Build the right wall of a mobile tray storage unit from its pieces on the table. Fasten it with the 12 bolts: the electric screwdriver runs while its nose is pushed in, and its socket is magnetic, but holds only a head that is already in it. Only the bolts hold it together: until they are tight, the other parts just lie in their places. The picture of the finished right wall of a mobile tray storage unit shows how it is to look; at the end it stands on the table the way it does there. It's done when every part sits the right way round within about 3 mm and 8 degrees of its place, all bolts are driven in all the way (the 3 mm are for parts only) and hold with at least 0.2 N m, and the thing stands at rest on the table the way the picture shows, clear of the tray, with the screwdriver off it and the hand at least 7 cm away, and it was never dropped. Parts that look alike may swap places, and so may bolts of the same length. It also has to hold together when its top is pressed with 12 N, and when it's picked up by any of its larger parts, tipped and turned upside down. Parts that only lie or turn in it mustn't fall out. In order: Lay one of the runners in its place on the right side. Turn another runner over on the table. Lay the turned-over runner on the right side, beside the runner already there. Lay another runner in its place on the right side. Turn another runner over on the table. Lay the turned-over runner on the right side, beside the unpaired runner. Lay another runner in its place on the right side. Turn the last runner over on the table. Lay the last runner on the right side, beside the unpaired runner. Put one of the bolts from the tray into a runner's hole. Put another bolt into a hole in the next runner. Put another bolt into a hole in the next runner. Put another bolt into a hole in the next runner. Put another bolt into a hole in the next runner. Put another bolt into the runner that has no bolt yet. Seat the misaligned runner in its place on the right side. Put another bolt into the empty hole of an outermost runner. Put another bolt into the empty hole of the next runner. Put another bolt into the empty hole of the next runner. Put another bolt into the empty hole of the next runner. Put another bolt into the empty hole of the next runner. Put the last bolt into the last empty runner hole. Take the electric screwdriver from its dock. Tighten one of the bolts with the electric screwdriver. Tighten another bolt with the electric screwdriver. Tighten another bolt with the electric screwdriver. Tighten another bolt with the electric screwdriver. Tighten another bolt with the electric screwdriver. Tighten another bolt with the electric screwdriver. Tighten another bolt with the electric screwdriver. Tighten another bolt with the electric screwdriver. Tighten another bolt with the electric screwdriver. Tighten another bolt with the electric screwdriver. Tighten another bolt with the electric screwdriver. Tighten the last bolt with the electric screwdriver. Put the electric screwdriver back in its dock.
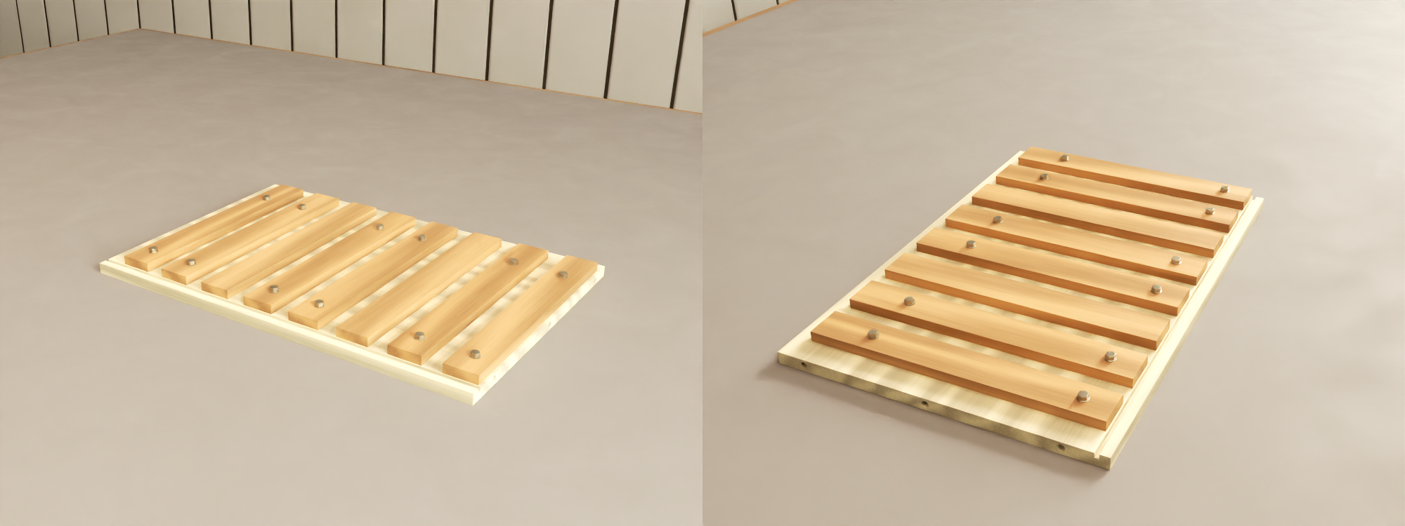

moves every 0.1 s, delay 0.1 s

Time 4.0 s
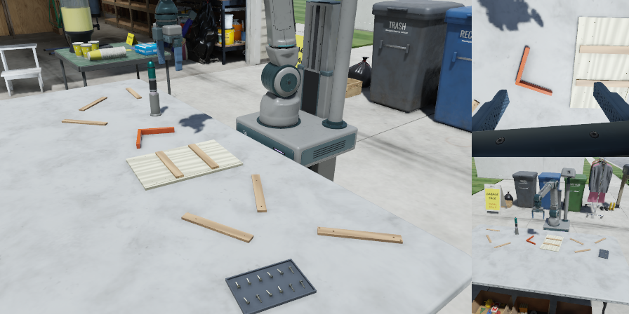C527 R446576564500600500558500418110e529497585

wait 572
R500496500e500496500
R500489500e500489500
R500481500e500481500
R500475500e500474500
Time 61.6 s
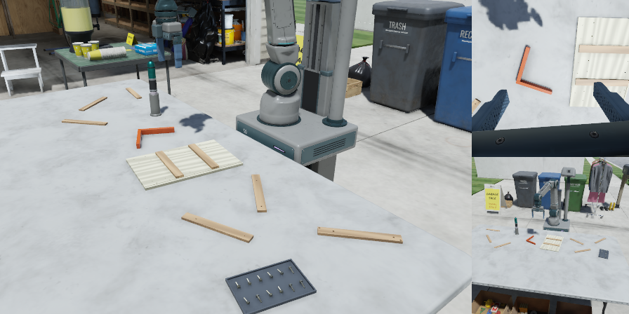C527 R446571564500600500558500418110e530493585

R500471500e500469500
R500468500e499466500
R500467500e499462500
R500469500e498460499
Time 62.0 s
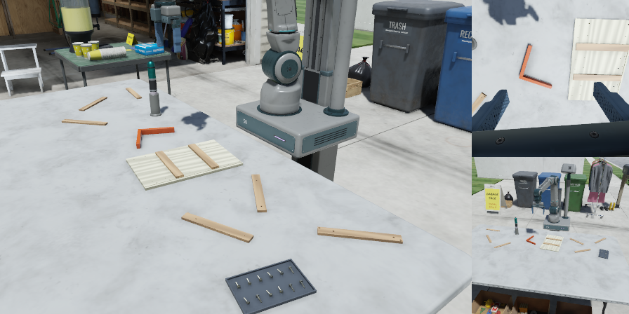C527 R446558564500600500558500418110e530483585

R500473500e498460499
R500479500e497463499
R500486500e497470499
Re497479499
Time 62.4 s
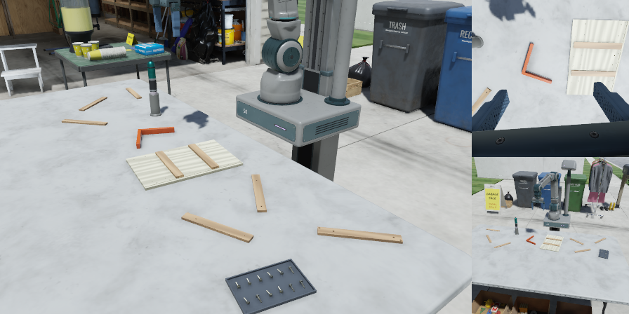C527 R446549564500600500558500418110e530473585

hold
hold
hold
hold
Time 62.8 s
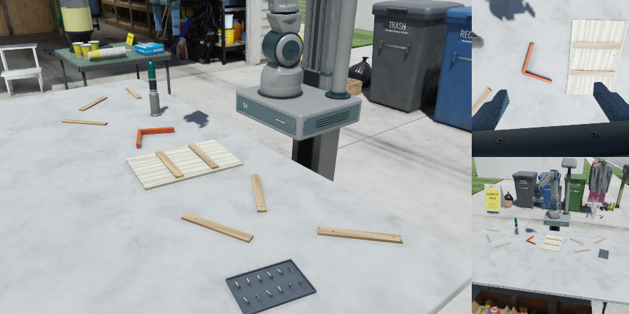C527 R446549564500600500558500418110e529470585

hold
hold
R501499499 B501500505
R502499496500499500500 B503500514
R503500490500497500500 B506500525
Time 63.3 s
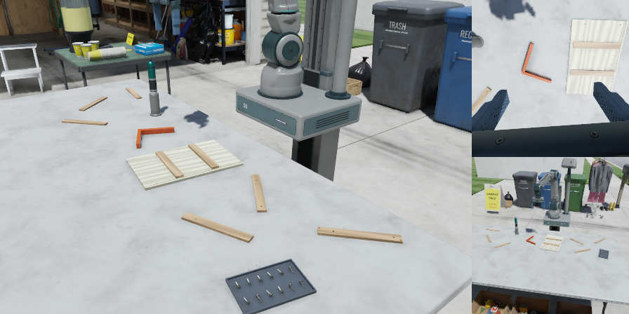C527 R447549561500600500559500420110e529470585

R504500485500496500500 B509500534
R506500484500496500500 B511500542
R506500485500496500500 B512501551
R507500486500496500500 B514501558
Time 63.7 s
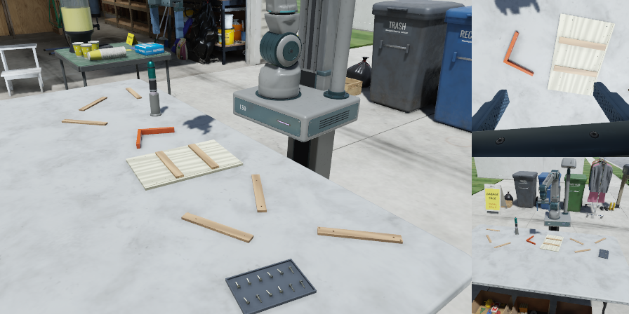C527 R451549541500600500572500431110e528470579

R507500487500496500500 B516501565
R507500489500496500500 B517501569
R507500491500497500500 B518501576
R507499492500497500500 B520502580
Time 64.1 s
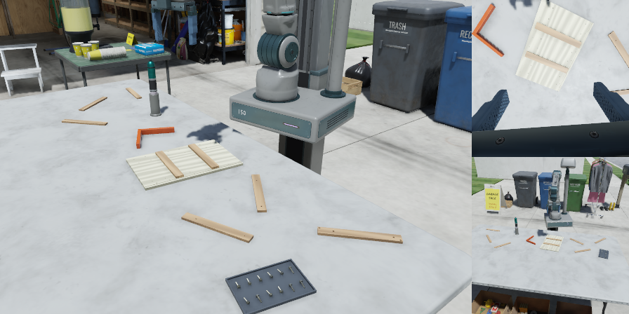C527 R462549513500600500587500451110e527470570

R506500493 B521502583
R505500494500498500500 B521502584
B521502585
R502499499 B521502586
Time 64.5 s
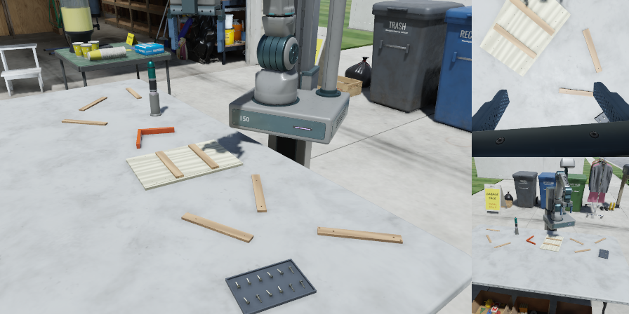C527 R481549486500600500597500477110e528470558

R501500499 B521502584
R500500500 B520502581
R498500502 B519502577
R495500502500501500500 B518502573
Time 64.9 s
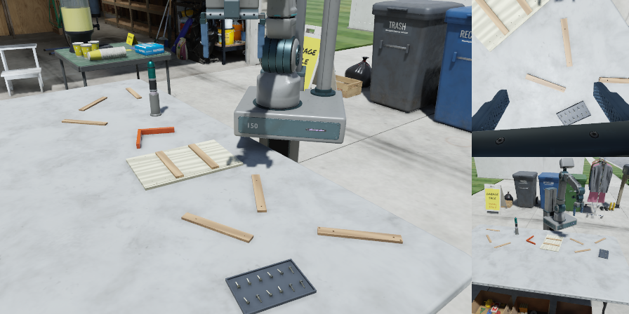C527 R503549467500600500600500501110e532470548

R493500502500502500500 B517501567
R492500502500502500500 B516501562
R491500503500503500500 B514501555
R490500503500503500500 B512501548
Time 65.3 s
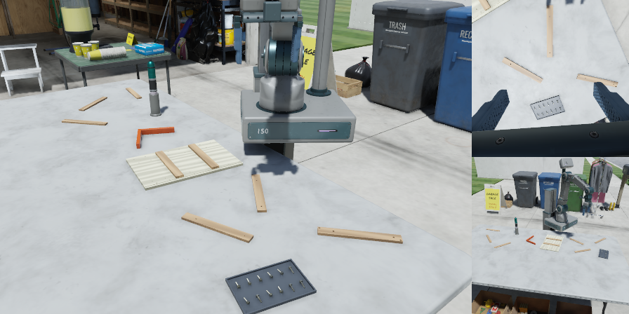C527 R520549456500600500599500516110e536470541

R488500503500503500500 B509501539
R486500502500504500500 B507501531
R485499502500504500500 B505501522
R484499502500504500500 B503501512
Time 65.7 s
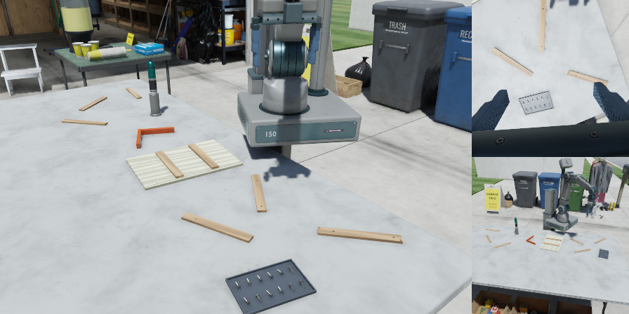C527 R525549452500600500598500520110e538470537

R484500503500504500500 B500501504
R485500503500504500500 B493501500
R489500502500503500500 B485501500
R494499502 B476501502
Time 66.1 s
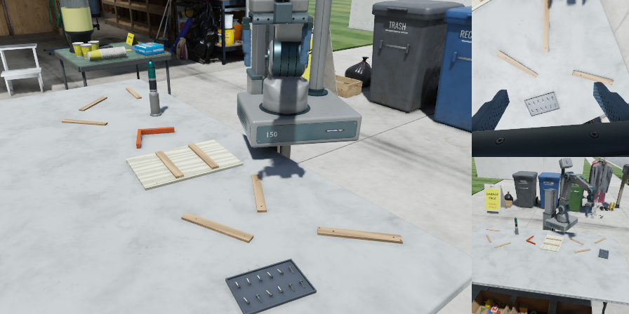C527 R519549455500600500599500515110e537470539

R499499501 B468500505
R502500500 B460500507
R503500501 B453500506
R501500501 B447500504
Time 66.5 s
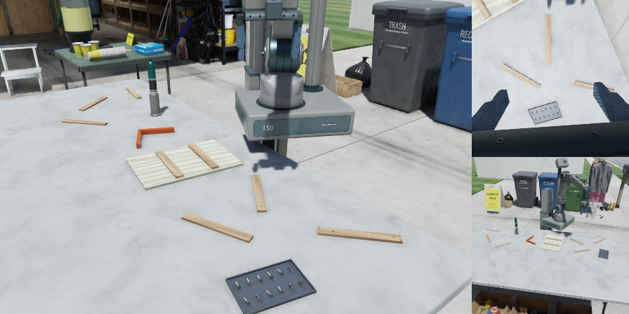C527 R517549471500600500599500515110e535470555

R499499501 B441500504
B436499505
B432499505
B430499504
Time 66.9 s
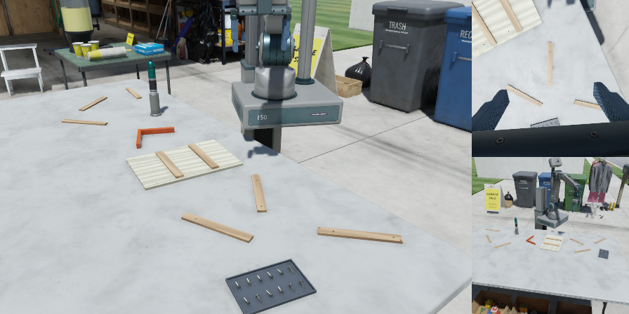C527 R514549497500600500599500515110e531470581

R498500500 B428499502
B426499502
R498500501 B426499501
R498500501 B427499500
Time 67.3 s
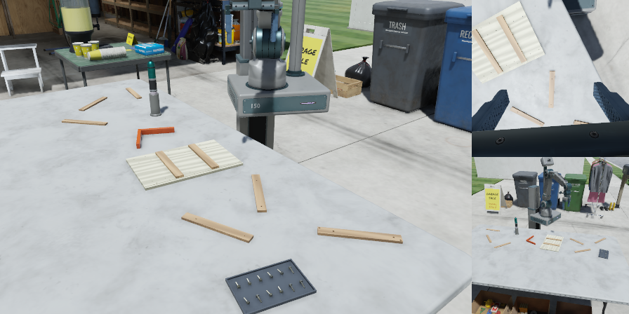C527 R509549527500600500599500516110e527470611

B429499500
B432499500
R499500500 B436500499
R499500500500501500500 B441500498
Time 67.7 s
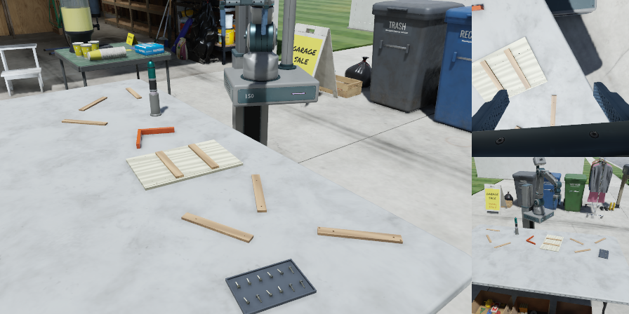C527 R505549556500600500599500516110e522470639

B447500499
R501500499500500500500 B454500500
B461500500
B468500500
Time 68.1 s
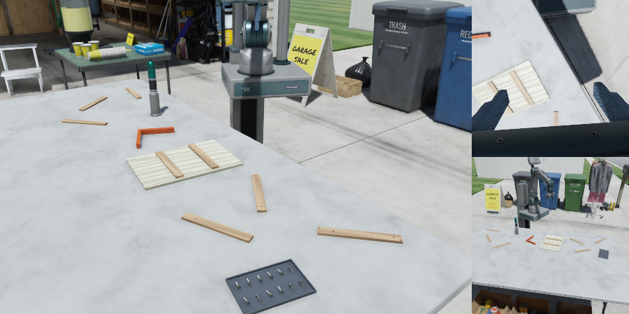C527 R501549575500600500599500515110e519470659

B476500500
B485500500
hold
R498501499 B505500492
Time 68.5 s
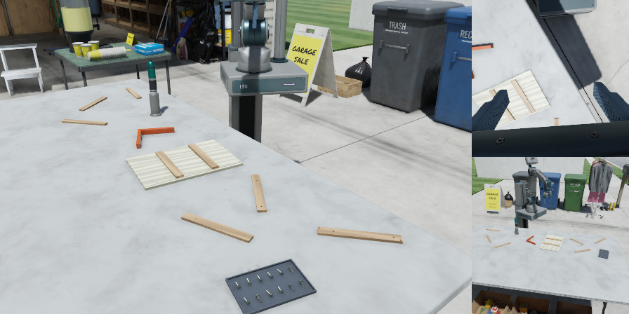C527 R500549583500600500599500516110e518470666

R492500501500502500500 B518499476
R482500502500505500500 B532498457
R475501504500507500500 B544497442
R476501505500507500500 B551497436
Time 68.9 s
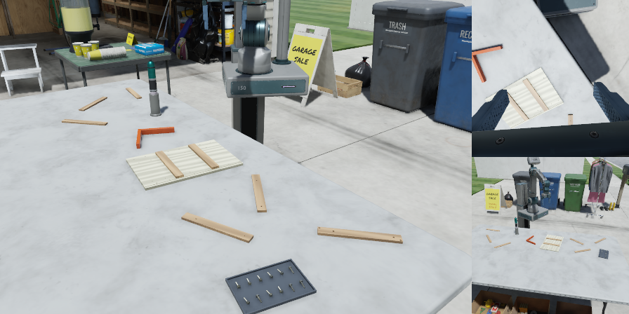C527 R484549575500600500600500499110e516470655

R483500506500505500500 B553496433
R490500505500503500500 B550497436
R497500502 B543497444
R505500497500498500500 B533498459
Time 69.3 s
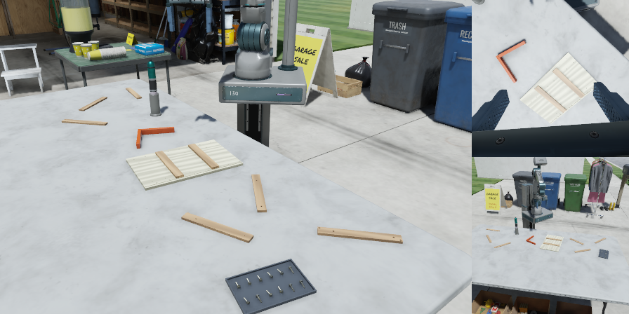C527 R460549565500600500597500475110e510470635

R513499493500495500500 B521499475
R520499489500493500500
R523499488500493500500
R519499491500495500500
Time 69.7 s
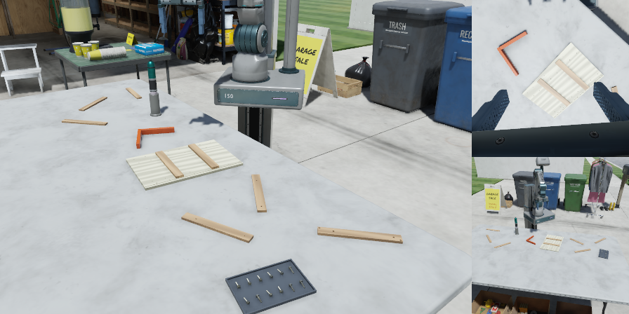C527 R462549558500600500598500480110e509470630

R509500494
R502501497500499500500
R500500500
hold
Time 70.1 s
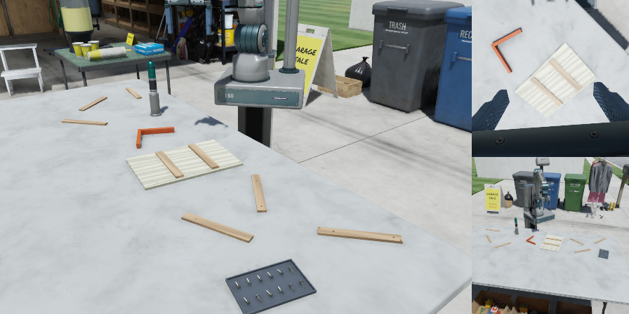C527 R464549557500600500598500482110e509470630

hold
R500500500
R501500500
R500500500
hold
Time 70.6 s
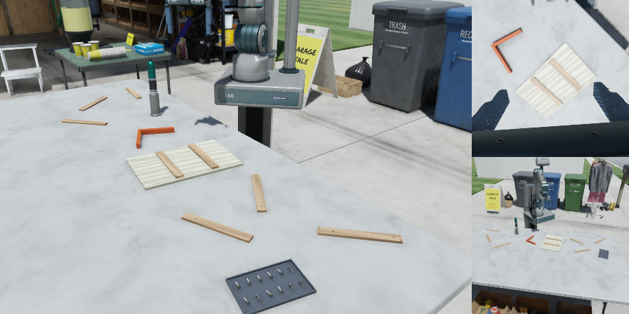C527 R464549557500600500598500482110e509470630

hold
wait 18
R500500500500500500496
R503505494
R508513487500499500490
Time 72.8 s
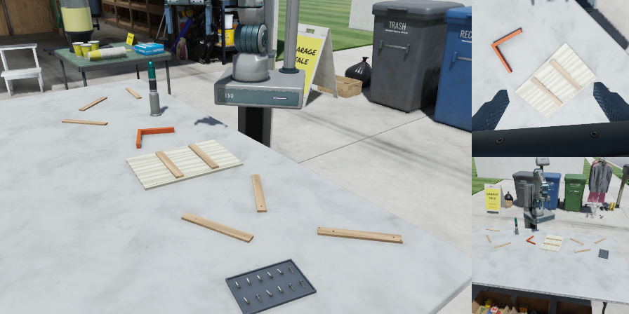C527 R464549557500600500598500482106e509470630

R514522478500498500500
R519528472500497500494
R522532468500497500500
R522534466500497500493
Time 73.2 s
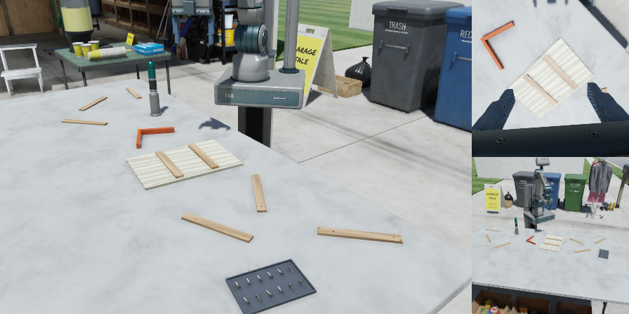C527 R471559547500600500599500485094e507472620

R521535466
R520535466499497500493
R521536466499497500500
R522536465500497500494
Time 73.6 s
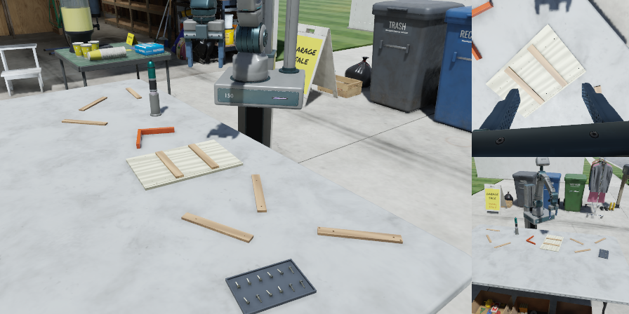C527 R479573533500600500599500489080e505476606

R522537464500497500500
R521537464499497500493
R521536464499497500500
R522534464499497500494
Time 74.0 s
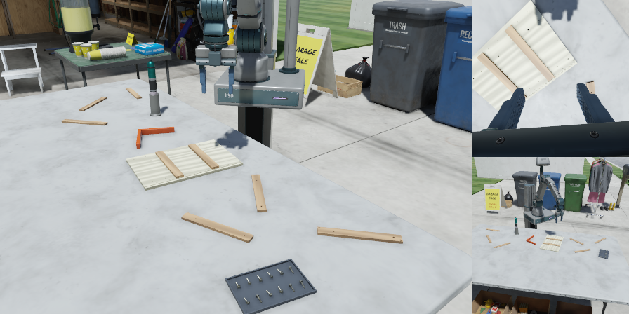C527 R488589518500600500600500493067e505485589

R523534464500497500500
R522535465499498500493
R521535466499498500500
R520535467499497500493
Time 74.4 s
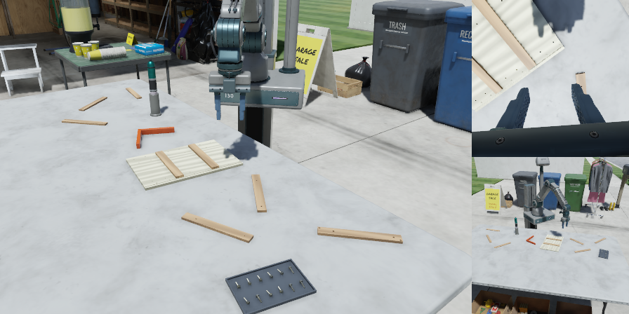C527 R498604503500600500600500496054e507497573

R521534466500497500500
R522534466500497500494
R522535466499497500500
R521536467499497500500
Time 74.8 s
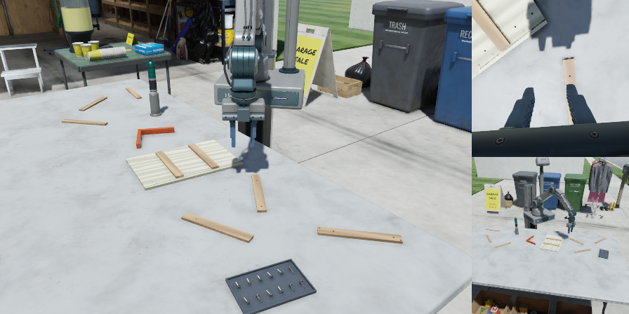C527 R507618489500600501600500501041e511512560

R518534471
R515530477499498500500
R509523486
R504516494499499500503
